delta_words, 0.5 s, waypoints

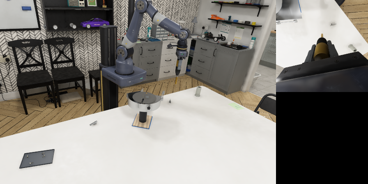R 307 431 1232, -1 100 0, 1 0 100, 36. Base. Camera 776, 2 46 89, 100 -5 0

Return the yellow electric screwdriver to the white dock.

R right 140 down 29 away 121 tipaway 0 close 36
